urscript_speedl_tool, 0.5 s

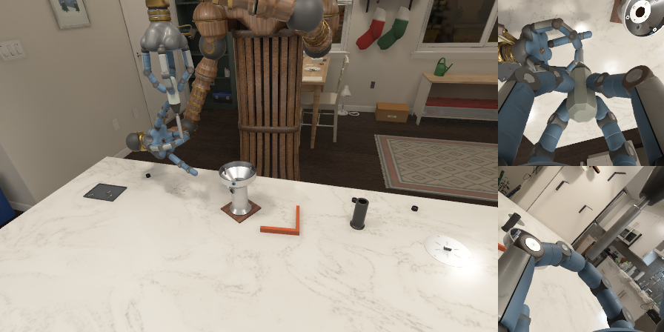R -248 402 828, 83 -23 -50, -51 1 -86, 0, tips 0 -8 163, 131 0 169, 0 8 163, -131 0 169. L -252 217 832, -1 100 -4, 99 2 11, 27, tips 0 23 178, 22 -2 176, -3 -24 178, -25 2 178. Base. Camera 1434, -2 53 85, 100 5 0

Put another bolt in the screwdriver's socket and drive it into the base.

speedl(in_tool([0.000, 0.000, 0.000, 0.00, 0.00, 0.00]), a=5) # right
rq_move(255) # right
set_thumb([0.000, 0.000, 0.000]) # right
set_index([0.000, 0.000, 0.000]) # right
set_middle([0.002, 0.002, 0.002]) # right
set_ring([0.000, 0.000, 0.000]) # right
speedl(in_tool([-0.005, 0.004, -0.004, 0.00, 0.00, 0.00]), a=5) # left
rq_move(240) # left
set_thumb([0.000, 0.000, 0.000]) # left
set_index([0.000, 0.000, 0.000]) # left
set_middle([0.000, 0.000, 0.000]) # left
set_ring([0.000, 0.000, 0.000]) # left
set_base([0.000, 0.000, 0.000])
